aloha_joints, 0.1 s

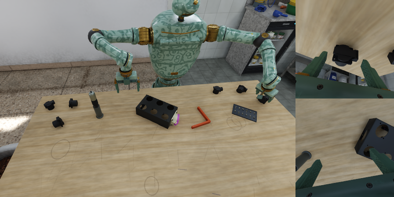R joints 138 73 -123 117 -114 104 -173, 439 -370 181, 0 0 -100, 0 100 0, 110. L joints 112 64 -124 85 107 -102 166, 482 552 60, -17 44 -88, -93 -36 0, 78. Torso joints 234. Base. Camera 1113 -335 797, -69 9 -72, 12 99 1
[1.955, 1.120, -2.158, 1.478, 1.865, -1.772, 2.901, 0.71, 2.405, 1.278, -2.152, 2.034, -1.988, 1.822, -3.013, 1.00, 0.234, 0.000, 0.000, 0.000]

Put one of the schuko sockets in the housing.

[1.949, 1.119, -2.158, 1.477, 1.861, -1.765, 2.900, 0.71, 2.405, 1.278, -2.152, 2.034, -1.988, 1.822, -3.013, 1.00, 0.234, 0.000, 0.000, 0.000]
